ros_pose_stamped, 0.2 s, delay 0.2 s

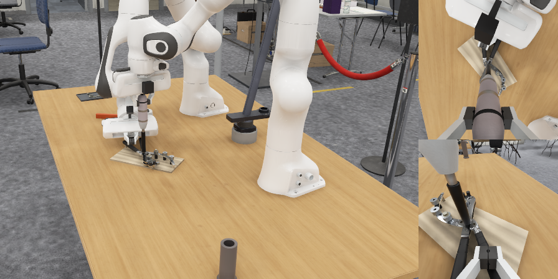R 446 -31 806, 20 90 -38, 98 -22 -2, 1. L 422 35 976, 0 -1 -100, -98 -18 0, 32. Camera 856 1509 1522, -39 -83 -41, -91 41 4
right_pose: {position: {x: 0.4456, y: -0.0310, z: 0.8055}, orientation: {x: -0.651, y: -0.516, z: -0.431, w: 0.353}}
right_gripper: {position: 0.0013}
left_pose: {position: {x: 0.4218, y: 0.0354, z: 0.9756}, orientation: {x: 0.768, y: -0.641, z: 0.004, w: 0.004}}
left_gripper: {position: 0.0322}

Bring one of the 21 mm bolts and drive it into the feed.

right_pose: {position: {x: 0.4454, y: -0.0312, z: 0.7993}, orientation: {x: -0.645, y: -0.516, z: -0.438, w: 0.354}}
right_gripper: {position: 0.0057}
left_pose: {position: {x: 0.4208, y: 0.0358, z: 0.9876}, orientation: {x: 0.768, y: -0.641, z: 0.005, w: 0.004}}
left_gripper: {position: 0.0000}
